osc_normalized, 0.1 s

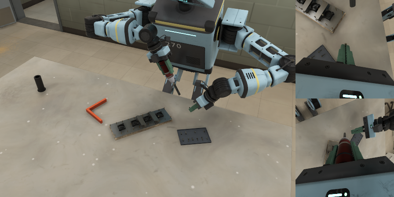R 382 17 244, 0 50 -87, 17 85 49, 37. L 412 169 78, 0 -56 -83, -92 32 -22, 2. Base. Camera 1352 357 921, -70 -32 -64, -42 91 0

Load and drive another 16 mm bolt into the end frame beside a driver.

[0.000, 0.000, 0.000, 0.000, 0.000, 0.000, 0.51, -0.060, -0.061, 0.012, -0.125, 0.108, 0.121, 1.00, 0.000, 0.000, 0.000]
